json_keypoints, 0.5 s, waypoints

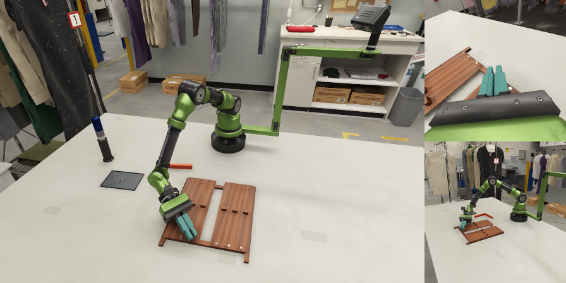R 558 -10 36, 59 70 -41, 77 -64 0, 6. Camera 987 174 691, -80 -21 -56, -24 97 -2
{"arm": {"points": [487.8, -93.8, 84.3, 548.0, -1.3, 35.6, 568.0, -17.9, 35.6]}}

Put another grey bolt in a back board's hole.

{"arm": {"points": [488.6, -90.3, 84.8, 551.0, 0.1, 35.4, 566.4, -12.7, 35.5]}}
